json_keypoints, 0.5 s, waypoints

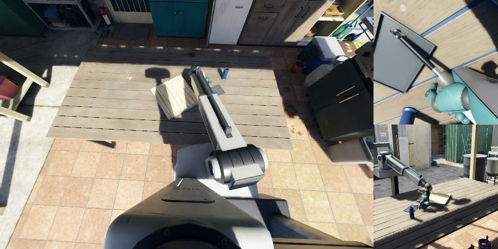R 759 -9 37, 38 -90 -21, 10 27 -96, 0, tips 35 65 102, 18 32 74, 5 29 74, -8 26 68, -20 27 68. Base. Camera 10 173 884, 36 1 -93, 3 -100 0
{"arm": {"points": [713.6, 99.0, 62.9, 758.0, -11.8, 46.9, 760.0, -6.4, 27.8], "thumb": [35.4, 65.4, 101.8], "index": [18.3, 31.8, 74.4], "middle": [5.1, 29.1, 73.9], "ring": [-8.4, 26.1, 68.3], "little": [-19.5, 27.5, 68.1]}, "base": [0.0, 0.0, 0.000]}

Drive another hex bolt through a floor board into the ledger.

{"arm": {"points": [717.0, 98.8, 70.2, 759.6, -13.0, 56.6, 761.9, -8.0, 37.4], "thumb": [34.1, 67.6, 101.0], "index": [19.6, 31.8, 74.0], "middle": [5.2, 29.1, 73.8], "ring": [-8.7, 28.0, 56.3], "little": [-17.8, 28.3, 48.1]}, "base": [0.1, 0.1, 0.000]}
